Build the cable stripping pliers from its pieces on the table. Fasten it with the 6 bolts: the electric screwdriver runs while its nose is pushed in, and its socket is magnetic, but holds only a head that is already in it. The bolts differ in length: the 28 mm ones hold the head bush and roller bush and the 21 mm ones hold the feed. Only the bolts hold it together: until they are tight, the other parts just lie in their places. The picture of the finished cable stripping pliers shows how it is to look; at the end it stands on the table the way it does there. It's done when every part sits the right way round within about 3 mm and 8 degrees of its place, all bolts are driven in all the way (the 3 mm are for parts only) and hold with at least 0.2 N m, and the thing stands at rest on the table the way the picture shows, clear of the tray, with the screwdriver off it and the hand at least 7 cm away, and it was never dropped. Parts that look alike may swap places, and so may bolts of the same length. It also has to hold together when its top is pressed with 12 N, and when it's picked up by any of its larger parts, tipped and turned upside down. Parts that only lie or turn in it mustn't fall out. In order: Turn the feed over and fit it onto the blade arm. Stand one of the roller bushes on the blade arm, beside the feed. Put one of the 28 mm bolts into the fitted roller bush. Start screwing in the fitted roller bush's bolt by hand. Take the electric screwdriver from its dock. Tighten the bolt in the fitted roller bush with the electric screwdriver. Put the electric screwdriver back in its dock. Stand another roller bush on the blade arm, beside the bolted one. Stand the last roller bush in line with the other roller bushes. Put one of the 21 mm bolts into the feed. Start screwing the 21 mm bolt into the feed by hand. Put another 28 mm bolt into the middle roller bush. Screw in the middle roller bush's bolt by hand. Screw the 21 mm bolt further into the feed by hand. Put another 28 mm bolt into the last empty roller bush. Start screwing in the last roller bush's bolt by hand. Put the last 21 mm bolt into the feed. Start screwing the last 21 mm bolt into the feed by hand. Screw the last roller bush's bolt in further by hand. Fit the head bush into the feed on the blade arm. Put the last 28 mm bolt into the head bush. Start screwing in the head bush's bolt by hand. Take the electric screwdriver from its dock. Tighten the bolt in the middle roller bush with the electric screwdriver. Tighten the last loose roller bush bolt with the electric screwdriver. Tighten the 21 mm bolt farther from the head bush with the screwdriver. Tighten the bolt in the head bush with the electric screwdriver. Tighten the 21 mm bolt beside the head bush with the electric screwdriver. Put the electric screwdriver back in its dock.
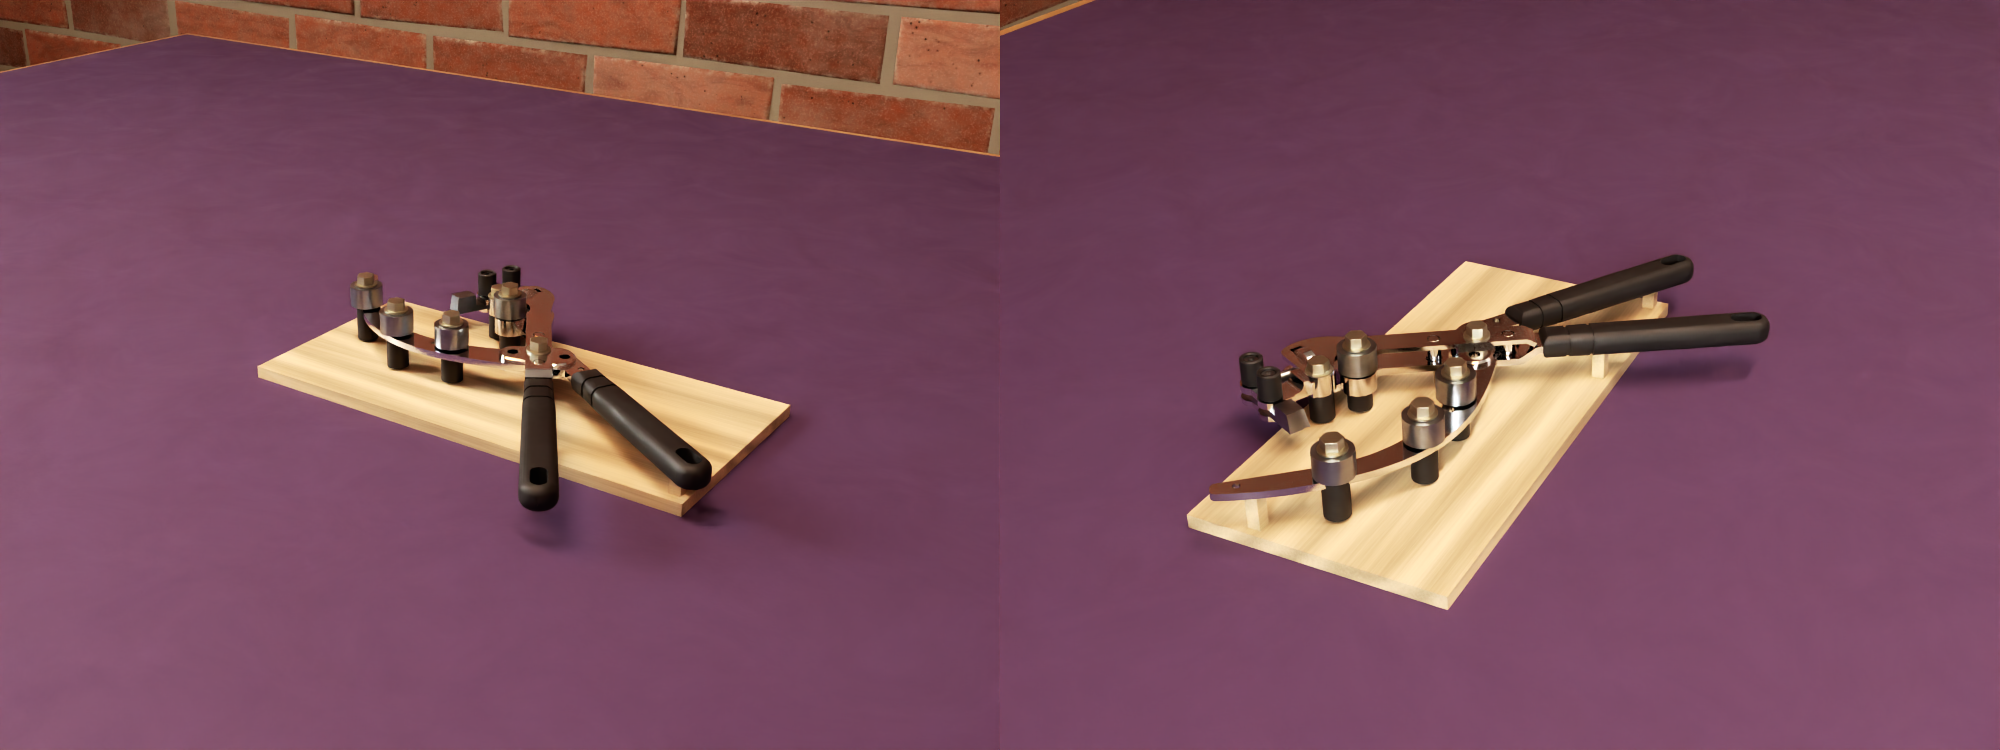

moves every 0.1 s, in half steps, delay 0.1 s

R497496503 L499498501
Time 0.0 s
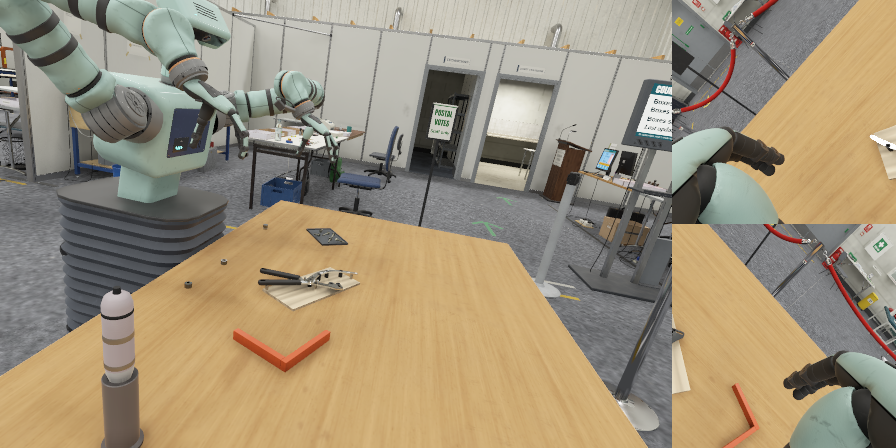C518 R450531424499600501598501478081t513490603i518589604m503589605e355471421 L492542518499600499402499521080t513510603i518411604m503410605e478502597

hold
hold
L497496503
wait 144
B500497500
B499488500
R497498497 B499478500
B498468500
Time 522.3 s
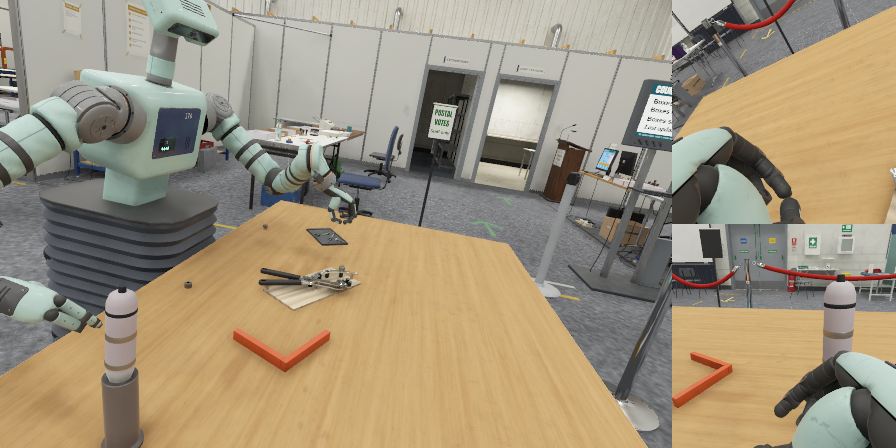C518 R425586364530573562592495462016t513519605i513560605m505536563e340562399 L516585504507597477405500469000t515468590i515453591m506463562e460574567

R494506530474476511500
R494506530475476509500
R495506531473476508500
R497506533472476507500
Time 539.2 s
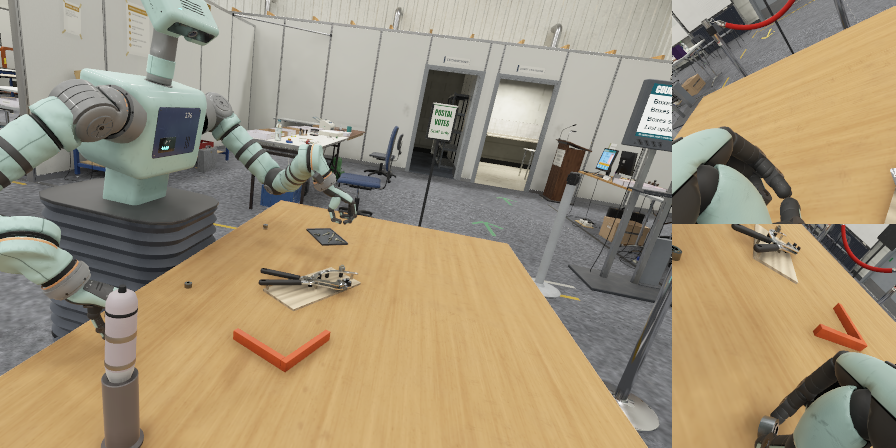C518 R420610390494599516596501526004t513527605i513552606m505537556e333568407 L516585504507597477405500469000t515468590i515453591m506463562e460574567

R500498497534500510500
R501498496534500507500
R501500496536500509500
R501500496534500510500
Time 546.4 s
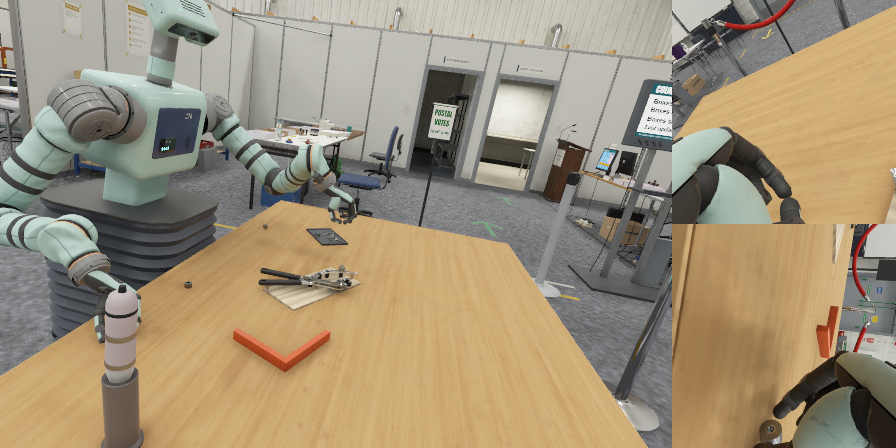C518 R419612392519571432596500526012t513522605i513557606m505536562e324586448 L516585504507597477405500469000t515468590i515453591m506463562e460574566

Rt500505500i500493500
Rt500505500i500493500
Rt500502499i500496499
Rt500506498i501493497m500500498
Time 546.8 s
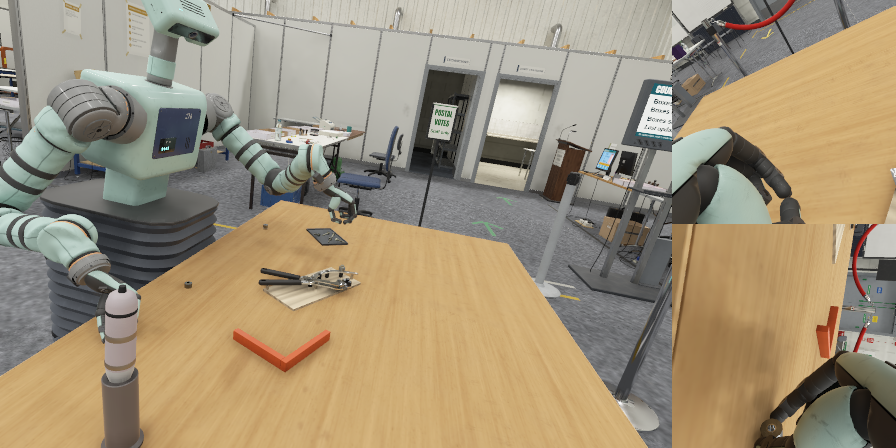C518 R419612392519571432596500526005t512526605i513552607m505536562e324586448 L516585504507597477405500469000t515468590i515453591m506463562e460574566

Rt501506498i501494497m500500497
Rt501509498i501492498
Rm500500497
hold
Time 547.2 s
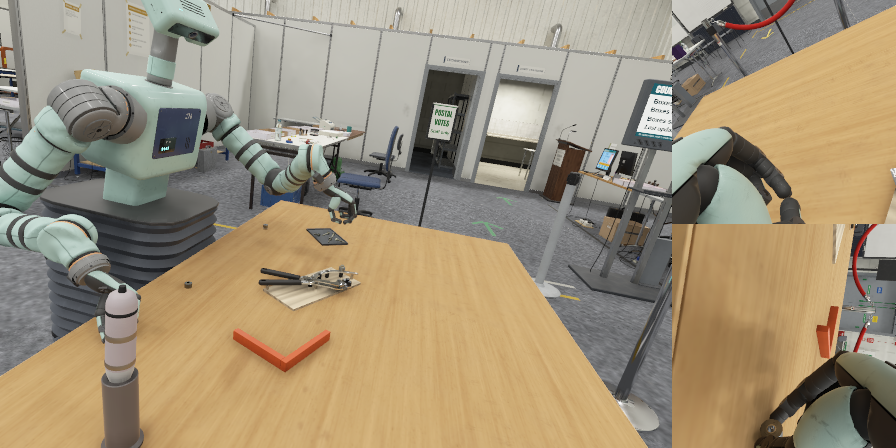C518 R419612392519571432596500526005t513527605i513551606m505536559e324586448 L516585504507597477405500469000t515468590i515453591m506463562e460574566

Rm500500498
Rm500500498
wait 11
Rt500508498
hold
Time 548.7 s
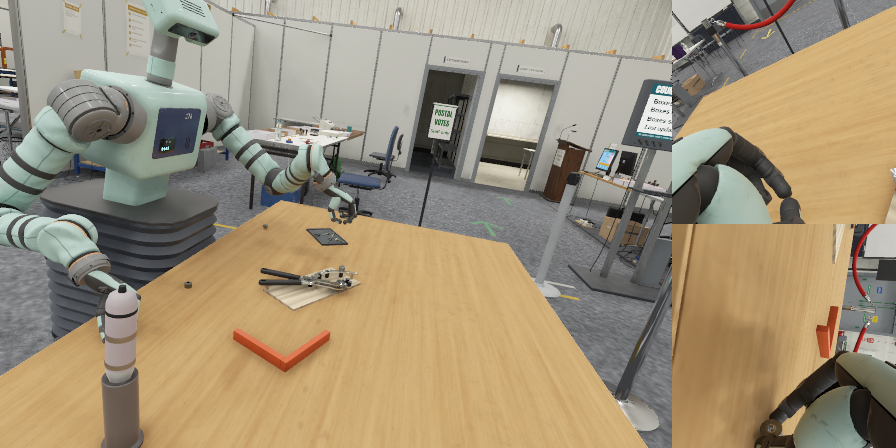C518 R419612392519571432596500526005t513527605i513551606m505537556e324586448 L516585504507597477405500469000t515468590i515453591m506463562e460574566

hold
hold
R499496501
R499492501t501508498
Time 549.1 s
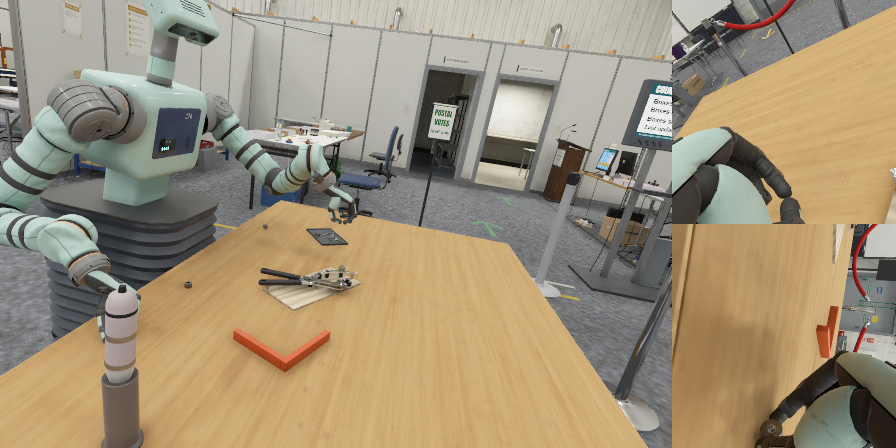C518 R419612392519571432596500526005t512527605i513551606m505537556e324586448 L516585504507597477405500469000t515468590i515453591m506463562e460574566

R499488501503500500500
R499484501506500500500
R499484501513500504500e505498477
R500488497523500508500
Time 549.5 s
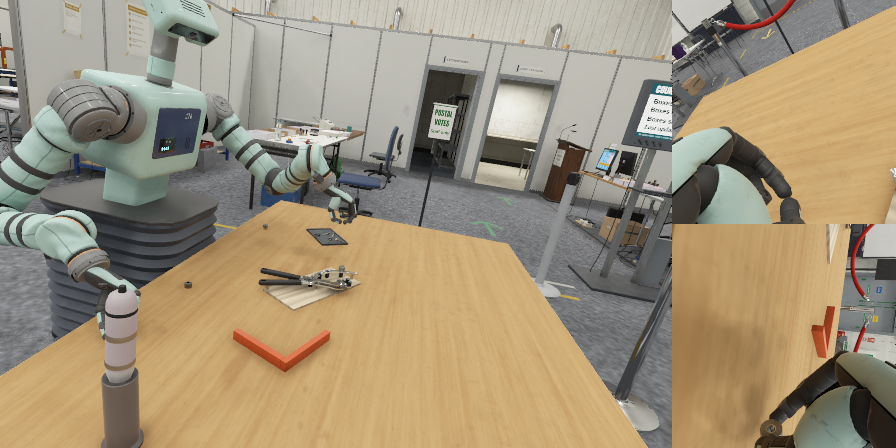C518 R419610392518574435596499526005t512527605i513551606m505537556e324585447 L516585504507597477405500469000t515468590i515453591m506463562e460574566

R501492496530500509500
R501492496534500510500
R501492496536500511500
R500494494537500510500
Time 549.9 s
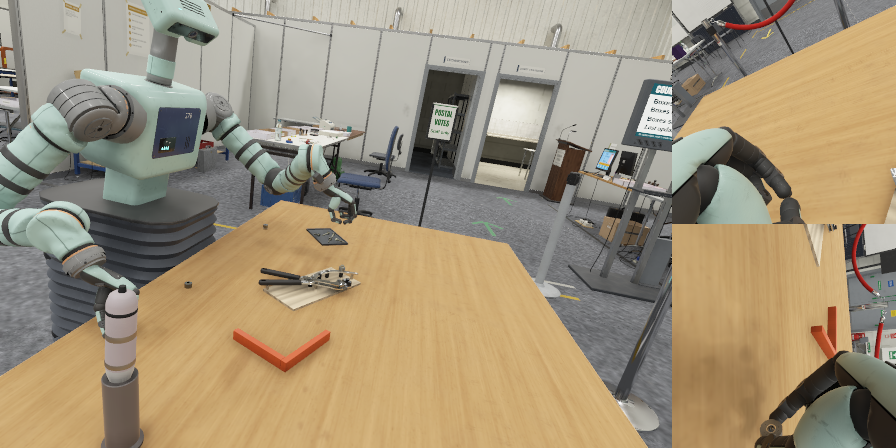C518 R420610392511590457596501526005t512527605i513551606m505537556e326581430 L516585503507597477405500469000t515468590i515453591m506463562e460574566

R500494494536500509500
R501492496534500510500e513474441
R500494497534500510500
R501494496536500509500
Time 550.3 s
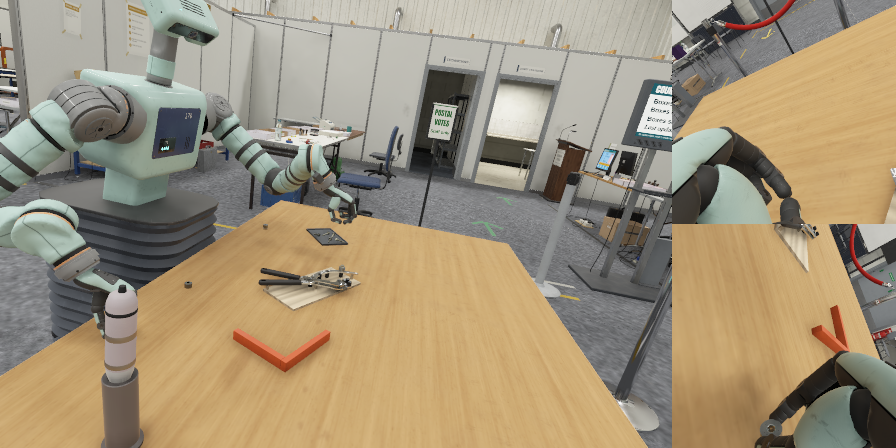C518 R420610391505598480596501526005t512527605i513551606m505537556e327576420 L516585504507597477405500469000t515468590i515453591m506463562e460574566

R500496494536500509500
R500496494534500510500
R501496496534500510500
R501498496534500510500
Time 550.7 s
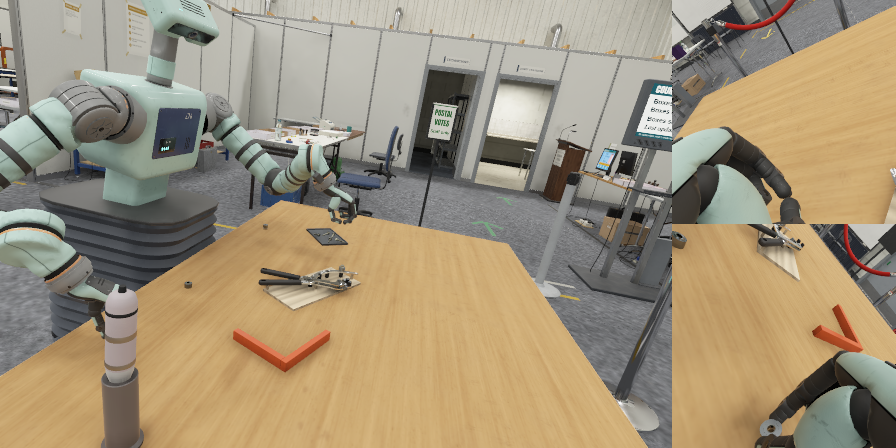C518 R420610390496599511596501526005t512527605i513551606m505537556e332568407 L516585503507597477405500469000t515468590i515453591m506463562e460574566

R500498494536500511500
R500498494536500509500
R498498496536500509500e533494476
R500498497534500510500
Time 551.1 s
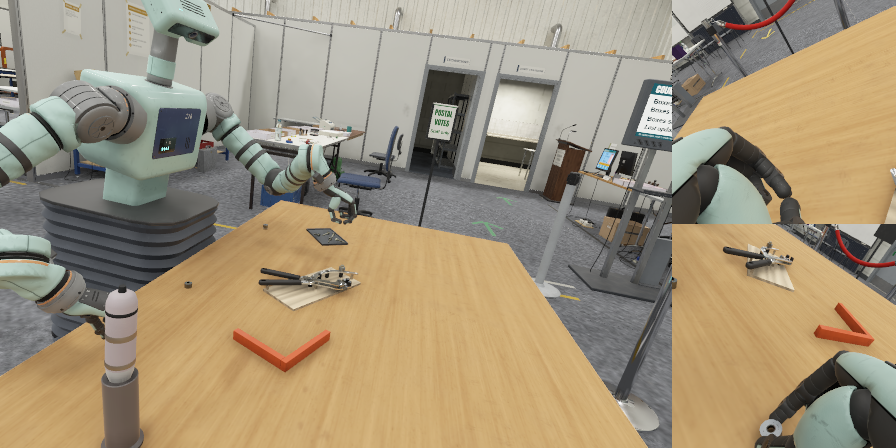C518 R420610390490593534596501527005t512527605i513551606m505537556e337565402 L516585503507597477405500469000t515468590i515453591m506463562e460574566

R501498496534500510500
R501500496534500510500
R500502497532500510500
R500504497527500509500
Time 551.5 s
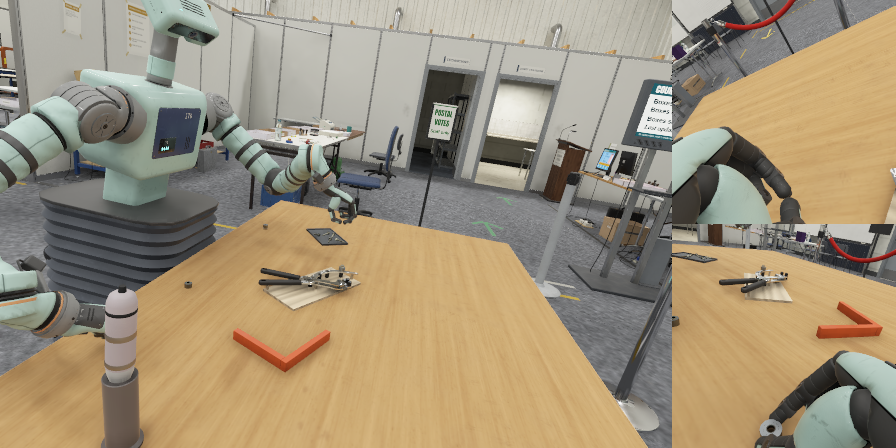C518 R420611389482578560596501527004t512527605i513551606m505537556e347564396 L516585504507597477405500469000t515468590i515453591m506463562e460574567

R500506497521500506500
R499508501
R497506503501500501500
R497502503
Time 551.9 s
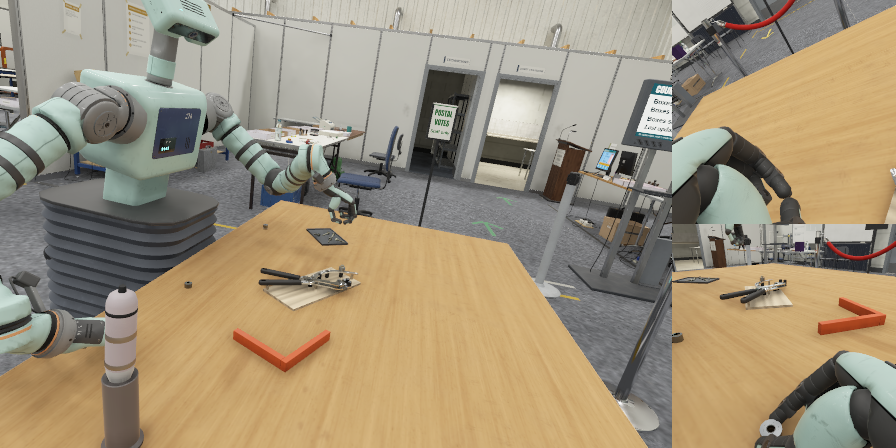C518 R420613389480571568596502527004t512527605i513551606m505537556e350565395 L516585503507597477405500469000t515468590i515453591m506463562e460574567

R500500503500500500500t501505499i501495499
Rt500501500i500499500
Rt500499500i500501500
Rt500498500i500501500
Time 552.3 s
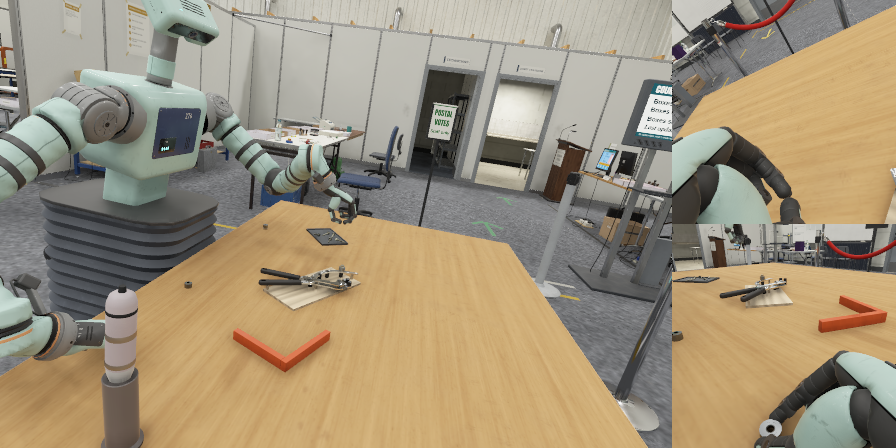C518 R420613389479570568596502527006t512526605i513552606m505537556e351565395 L516585504507597477405500469000t515468590i515453591m506463562e460574567

Rt500498500i500502500
Rt500497500i499503500
Rt500494499i499507499m500500502
Rt501497499i500505499m500500504
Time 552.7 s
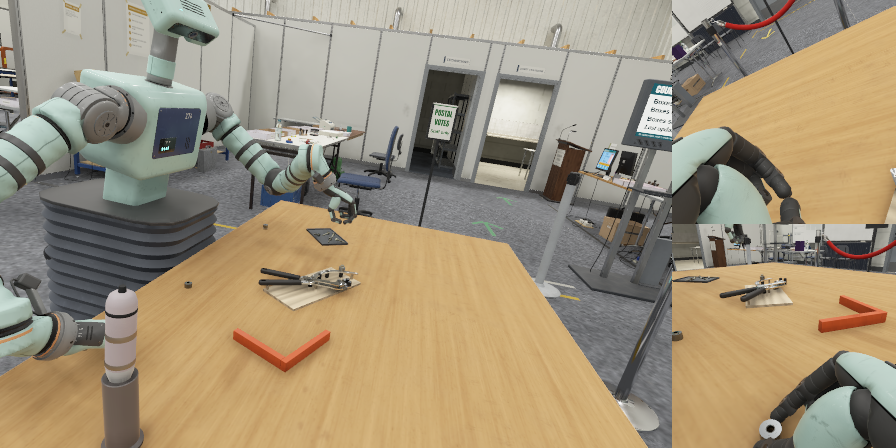C518 R420613389479570568596502527011t512522605i512555606m505537556e351565395 L516585504507597477405500469000t515468590i515453591m506463562e460574566

Rm500500504
Rm500500504
Rm500500502
R497492503i500499500m500500502
R497486503
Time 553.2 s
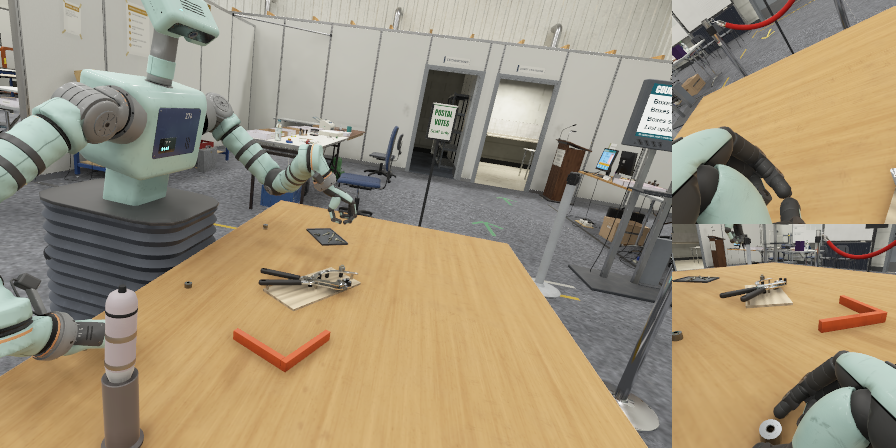C518 R420613389479570568596502527014t513521604i513559605m505536561e351565395 L516585504507597477405500469000t515468590i515453591m506463562e460574566

R499478501
R500474500496500499500
R499474499487500496500
R497476500479500494500
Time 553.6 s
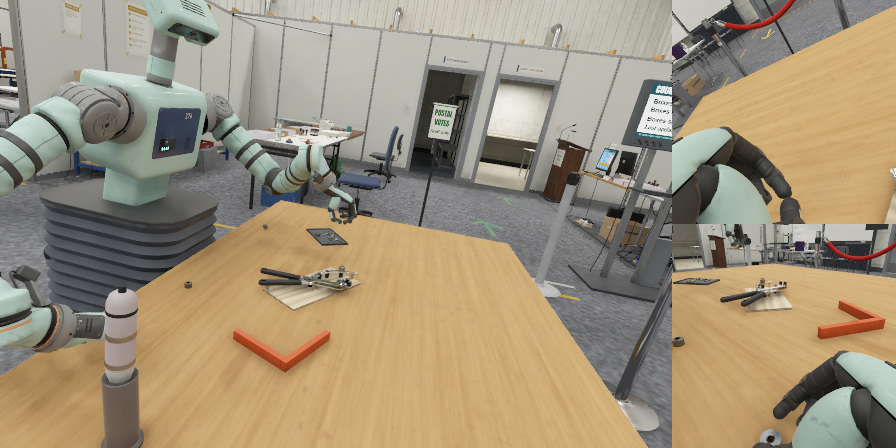C518 R420610389480571567596502527014t513521604i513558605m505536562e349563395 L516585504507597477405500469000t515468590i515453591m506463562e460574566

R499480501473500491500
R500482500468500490500
R500482497466500490500
R500482497466500490500
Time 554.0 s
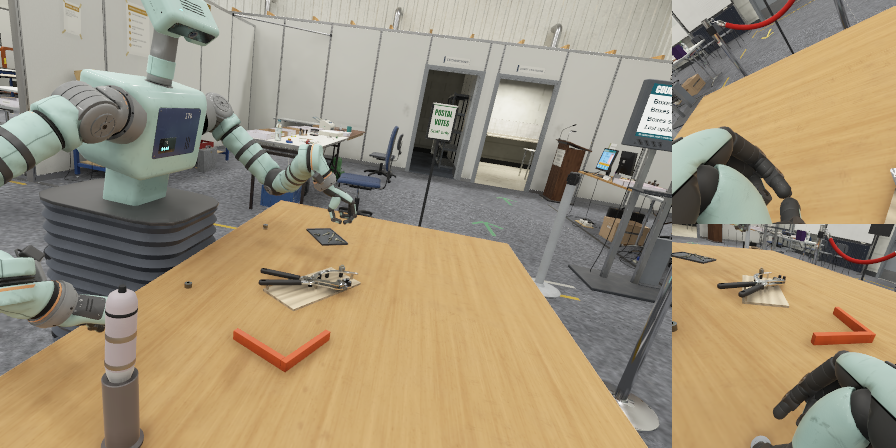C518 R421606388485586548596501527014t513521604i513558605m505536562e341561397 L516585504507597477405500469000t515468590i515453591m506463562e460574567

R499482499466500490500
R499482499467500491500e478510518
R499482499468500490500
R499482499468498490500
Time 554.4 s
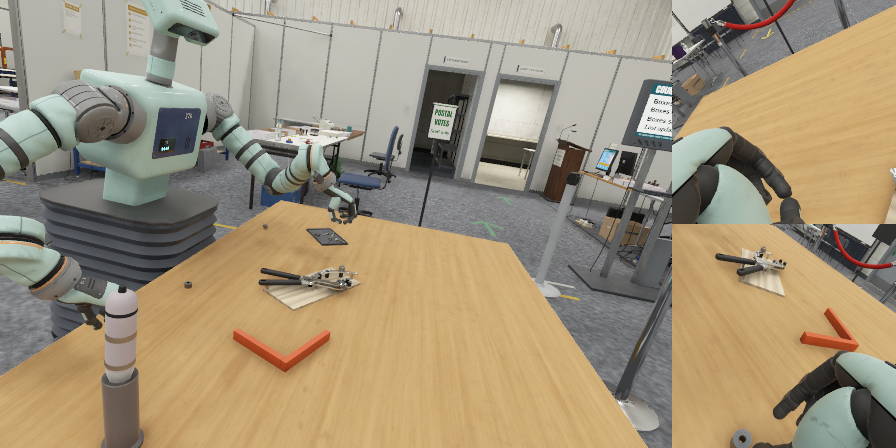C518 R421602386492597524596501526014t513521604i513558605m505536562e336562401 L516585504507597477405500469000t515468590i515453591m506463562e460574566

R497484500467498491500
R499486501474500492500
R499490501484500496500
R500494500491500497500
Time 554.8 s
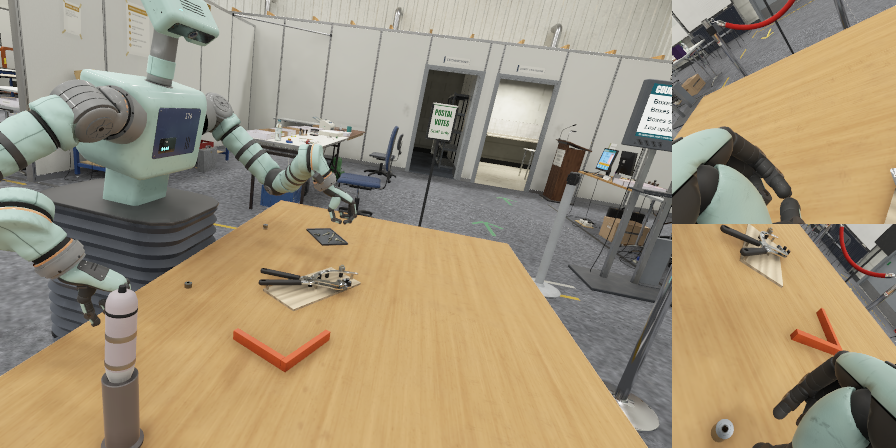C518 R421600385498600503596501527014t513521604i513558605m505536562e332563404 L516585504507597477405500469000t515468590i515453591m506463562e460574566

hold
hold
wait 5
Rt500498501i500503501m500500502
Rt499490502i500512501m499500513
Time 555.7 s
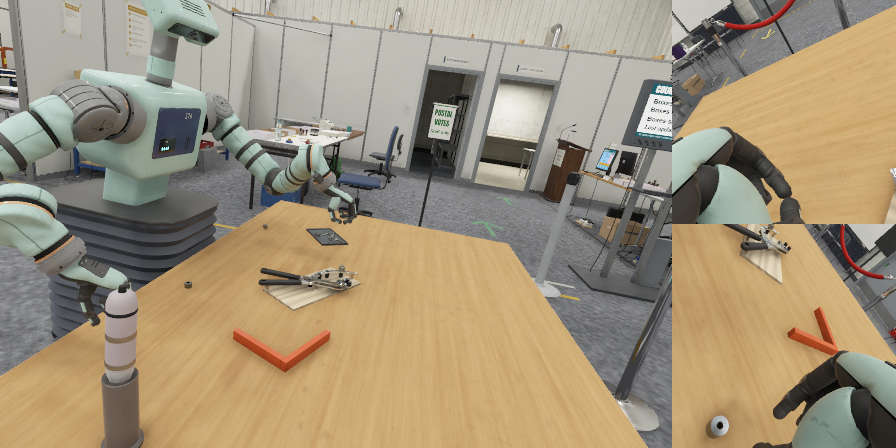C518 R421600384499600500596501527014t513520604i513558606m505536562e332563404 L516585504507597477405500469000t515468590i515453591m506463562e460574566

Rt500479501i502522500m498514532
Rt500473499i506526499m498539540
Rt500478497i505518498m499547529
Ri505511498m502539512
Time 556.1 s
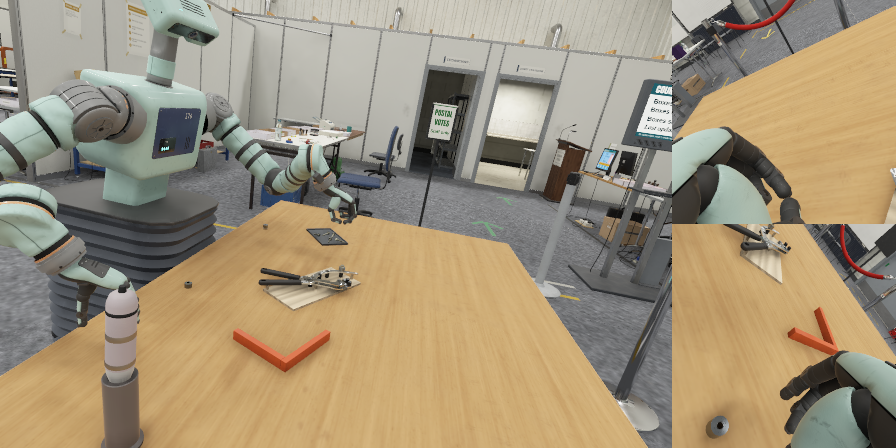C518 R421600384499600500596501527068t513495605i517585605m503567604e332563404 L516585504507597477405500469000t515468590i515453591m506463562e460574566

Rm502523501
hold
hold
hold
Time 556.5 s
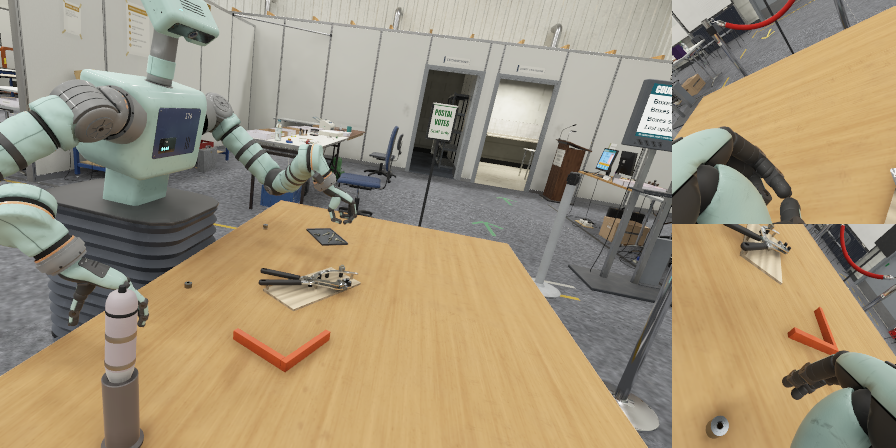C518 R421600384499600500596501527081t512490603i520589604m505589605e332563404 L516585504507597477405500469000t515468590i515453591m506463562e460574566

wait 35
Rt500510502i500496501m500496500
R499496504t500516502i500490501m500490500
Rt500517501i500488501m500488500
Rt500512500i500488500m500488500
Rt500510500i500489500m500488500
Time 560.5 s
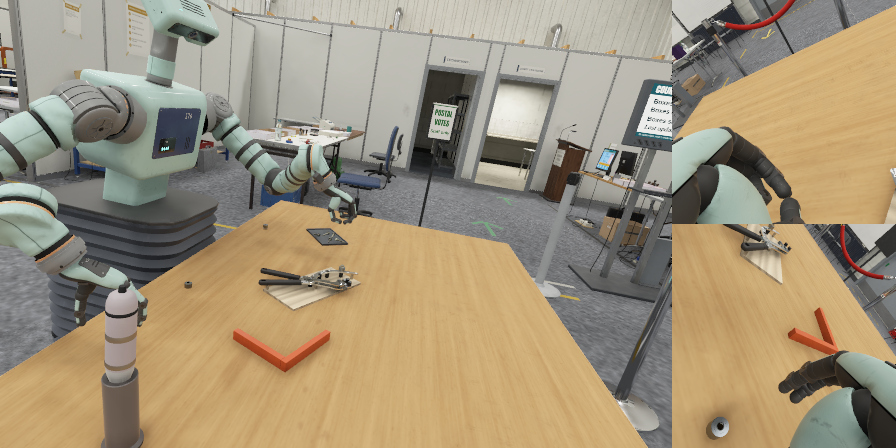C518 R421600385499600500596501527065t512503605i520580606m505581605e332563404 L516585504507597477405500469000t515468590i515453591m506463562e460574566

Rt500512500i500489500m500488500
Rt500507500i500489500m500488500
Rt500505500i500489500m500488500
Rt500503500i500495500m500495500
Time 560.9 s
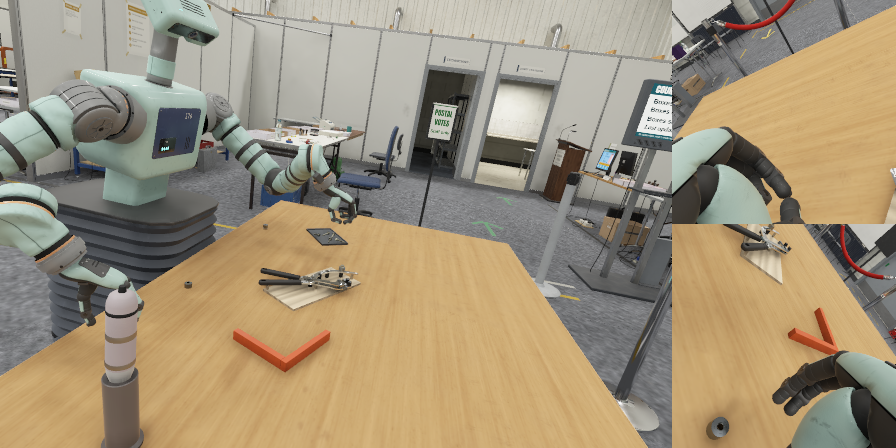C518 R421600385499600501596501527036t512516605i520565606m505565605e332563404 L516585504507597477405500469000t515468590i515453591m506463562e460574566

Ri500496500m500496500
Rt501500500
Rt501510497i500493498m500493498
Rt502521494i499488497m500488496
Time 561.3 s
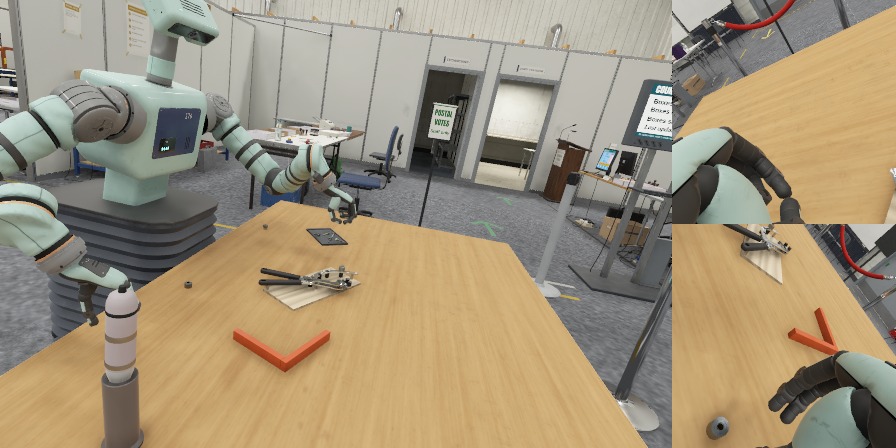C518 R421600385499600501596501527026t513519604i520558605m505558605e332563404 L516585504507597477405500469000t515468590i515453591m506463562e460574566

R497498506t500501500i500501500m501500500
R496498510
R496498510m500507502
R496498510
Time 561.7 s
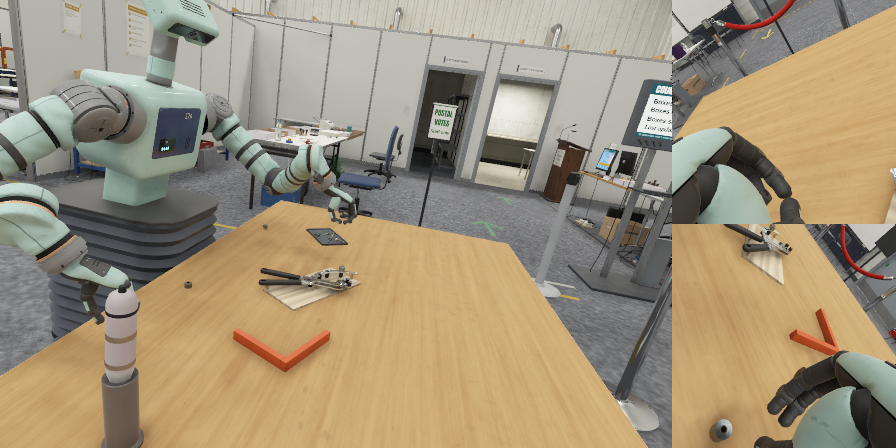C518 R421600386499600500596501527023t513522604i520558605m506558605e331564405 L516585504507597477405500469000t515468590i515453591m506463562e460574566

R496500510
R496500510
R496498510
R497498509
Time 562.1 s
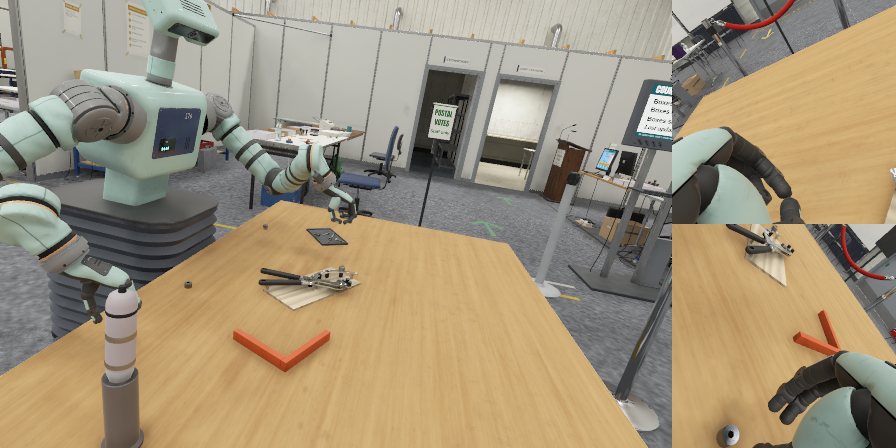C518 R420600388499600500596501527026t513521604i520559605m505559605e331564405 L516585504507597477405500469000t515468590i515453591m506463562e460574566

R497498509
R497498509
R496498510
R496504510
